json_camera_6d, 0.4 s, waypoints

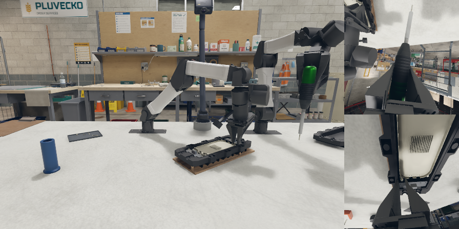R 245 103 718, 18 90 41, -71 -17 68, 17. L 434 -76 600, -58 68 -45, 71 15 -69, 35. Camera 312, 0 -98 -22
{"right": {"position": [0.245, 0.103, 0.718], "rotation": [-0.683, 0.408, -0.606, -0.709, -0.171, 0.684], "gripper": 0.017}, "left": {"position": [0.434, -0.076, 0.600], "rotation": [0.400, 0.714, 0.575, 0.710, 0.155, -0.687], "gripper": 0.035}}

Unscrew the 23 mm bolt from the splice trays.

{"right": {"position": [0.245, 0.102, 0.717], "rotation": [-0.948, 0.290, -0.130, -0.198, -0.221, 0.955], "gripper": 0.017}, "left": {"position": [0.433, -0.076, 0.600], "rotation": [0.400, 0.714, 0.575, 0.710, 0.156, -0.687], "gripper": 0.025}}
